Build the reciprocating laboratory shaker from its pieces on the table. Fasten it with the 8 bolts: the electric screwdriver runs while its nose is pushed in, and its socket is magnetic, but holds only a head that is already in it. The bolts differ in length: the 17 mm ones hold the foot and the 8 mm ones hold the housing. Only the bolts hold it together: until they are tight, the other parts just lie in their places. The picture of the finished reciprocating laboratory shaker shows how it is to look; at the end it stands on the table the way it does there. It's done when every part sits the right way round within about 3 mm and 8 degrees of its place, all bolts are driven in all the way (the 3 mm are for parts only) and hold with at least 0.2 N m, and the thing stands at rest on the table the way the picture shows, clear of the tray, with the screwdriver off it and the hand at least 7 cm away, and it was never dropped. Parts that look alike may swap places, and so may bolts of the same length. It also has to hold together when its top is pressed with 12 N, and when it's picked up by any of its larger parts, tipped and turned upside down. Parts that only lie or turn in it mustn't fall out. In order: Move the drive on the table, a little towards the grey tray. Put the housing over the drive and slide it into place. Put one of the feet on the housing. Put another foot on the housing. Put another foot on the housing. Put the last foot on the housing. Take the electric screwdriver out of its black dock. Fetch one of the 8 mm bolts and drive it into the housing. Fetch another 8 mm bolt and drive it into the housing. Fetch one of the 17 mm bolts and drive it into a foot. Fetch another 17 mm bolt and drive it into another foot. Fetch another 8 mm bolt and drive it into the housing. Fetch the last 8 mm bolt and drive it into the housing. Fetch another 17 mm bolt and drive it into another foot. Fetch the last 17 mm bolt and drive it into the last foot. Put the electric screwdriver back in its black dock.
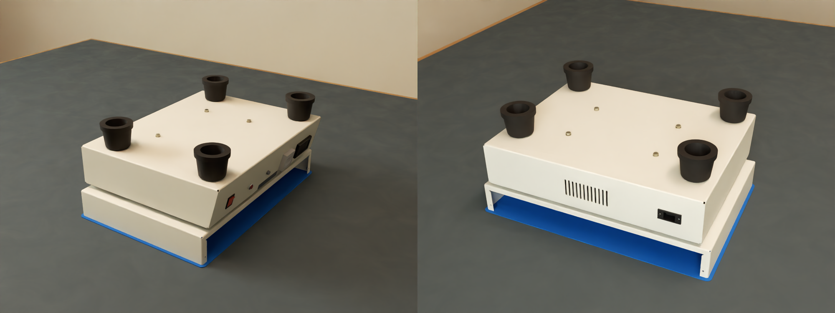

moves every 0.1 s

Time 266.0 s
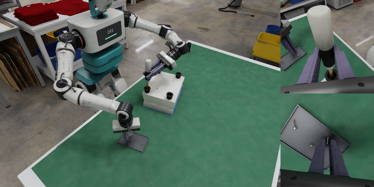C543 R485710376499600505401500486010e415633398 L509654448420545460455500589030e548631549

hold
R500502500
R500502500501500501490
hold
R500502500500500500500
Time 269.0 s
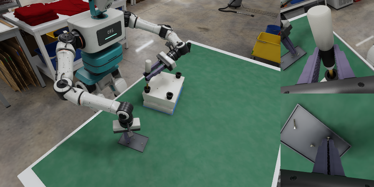C543 R486710376499600505401500486002e416634398 L509654448420545460455500589030e548632549

hold
hold
hold
hold
hold
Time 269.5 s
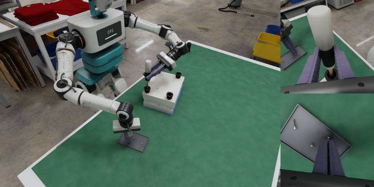C543 R486710376499600505401500486002e416634398 L509655448421545459454500589030e548632549

hold
L500506500
hold
hold
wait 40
R500501499 L500505500
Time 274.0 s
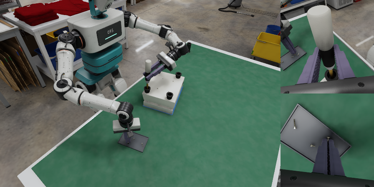C543 R486710376499600505401500486002e416634398 L509655448420545460455500589030e548632549

R500500499 L500503500
R500497500 L500499500
R500492500 L500494500
R502488502501497498500 L500488500
R505488505502493495500 L501479500
